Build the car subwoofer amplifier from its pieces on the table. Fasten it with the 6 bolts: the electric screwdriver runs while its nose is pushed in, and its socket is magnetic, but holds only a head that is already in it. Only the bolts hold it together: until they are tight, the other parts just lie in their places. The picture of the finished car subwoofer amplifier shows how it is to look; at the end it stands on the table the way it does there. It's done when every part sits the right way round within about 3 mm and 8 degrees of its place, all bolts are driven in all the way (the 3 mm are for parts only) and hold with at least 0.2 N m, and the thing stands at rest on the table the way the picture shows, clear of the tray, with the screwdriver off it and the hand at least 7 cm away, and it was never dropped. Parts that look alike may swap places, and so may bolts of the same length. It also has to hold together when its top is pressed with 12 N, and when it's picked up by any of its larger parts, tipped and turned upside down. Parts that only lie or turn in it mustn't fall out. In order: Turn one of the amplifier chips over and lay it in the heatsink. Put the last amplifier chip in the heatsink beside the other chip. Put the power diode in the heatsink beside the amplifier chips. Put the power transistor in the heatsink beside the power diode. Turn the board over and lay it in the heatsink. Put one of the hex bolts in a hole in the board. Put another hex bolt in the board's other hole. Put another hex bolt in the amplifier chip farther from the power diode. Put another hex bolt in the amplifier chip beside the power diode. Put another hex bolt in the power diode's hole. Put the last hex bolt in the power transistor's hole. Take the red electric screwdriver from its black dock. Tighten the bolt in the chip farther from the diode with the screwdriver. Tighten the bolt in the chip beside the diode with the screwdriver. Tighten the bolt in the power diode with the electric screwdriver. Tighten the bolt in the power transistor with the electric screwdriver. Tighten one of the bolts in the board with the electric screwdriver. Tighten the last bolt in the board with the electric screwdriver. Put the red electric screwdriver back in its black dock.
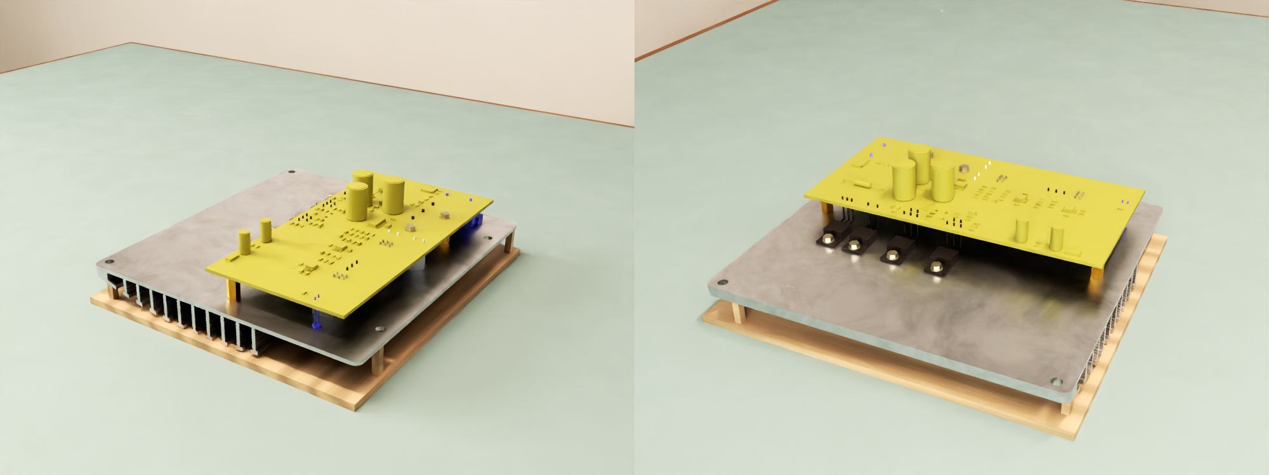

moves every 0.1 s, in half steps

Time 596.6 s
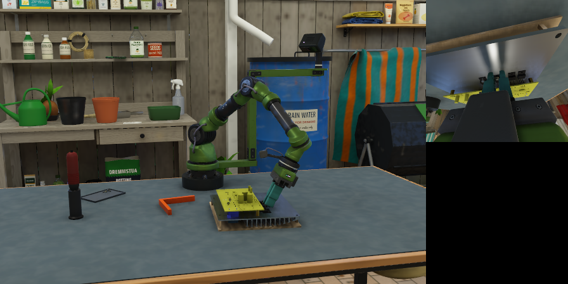C510 R543622621455589495510500401013e535531682

hold
hold
hold
hold
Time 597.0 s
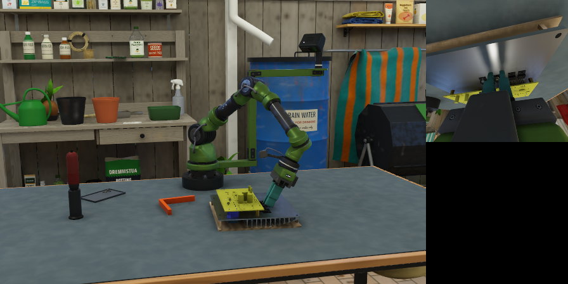C510 R543622621455589495510500401013e535531682

hold
hold
hold
hold
